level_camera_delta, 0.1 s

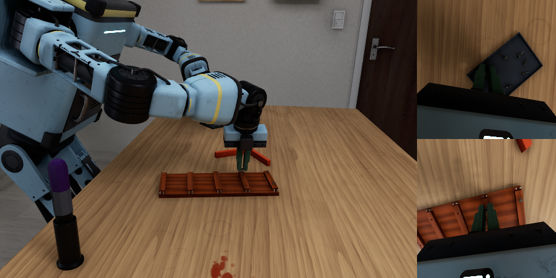R 99 387 911, -1 98 21, 100 0 4, 6. L 8 413 1472, 13 88 45, 96 0 -27, 9. Base. Camera 431, 0 32 95, 100 -1 0

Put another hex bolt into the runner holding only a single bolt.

R501500500500500500494 L500501500500500500501
